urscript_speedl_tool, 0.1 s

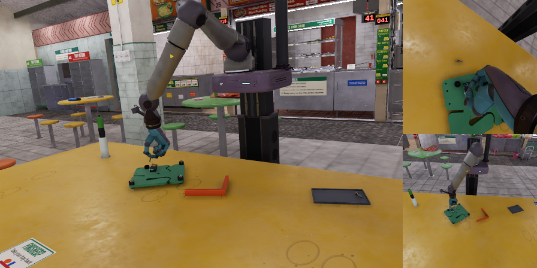R -234 360 1217, -38 88 -29, 57 47 68, 0, tips 17 35 106, 19 55 107, 7 44 70, -10 41 63, -21 39 57. Base. Camera 421, -2 22 98, 100 8 0

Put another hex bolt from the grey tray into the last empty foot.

speedl(in_tool([0.019, 0.012, 0.021, 0.03, 0.00, -0.08]), a=5)
rq_move(255)
set_thumb([0.000, 0.000, 0.000])
set_index([0.000, 0.000, 0.000])
set_middle([0.000, 0.000, 0.000])
set_ring([0.000, 0.000, 0.000])
set_little([0.000, 0.000, 0.000])
set_base([0.000, 0.000, 0.00])
